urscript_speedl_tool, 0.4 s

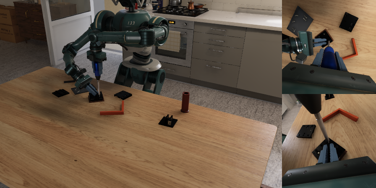R -284 748 1508, 72 61 -33, -41 -1 -91, 9. L -255 602 1497, 0 100 0, 83 0 -56, 35. Base. Camera 1551, 0 45 89, 100 0 0

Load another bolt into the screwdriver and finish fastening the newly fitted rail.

speedl(in_tool([0.000, 0.002, 0.000, 0.00, 0.00, 0.00]), a=5) # right
rq_move(234) # right
speedl(in_tool([0.000, 0.000, 0.007, 0.00, 0.00, 0.00]), a=5) # left
rq_move(255) # left
set_base([0.000, 0.000, 0.000])
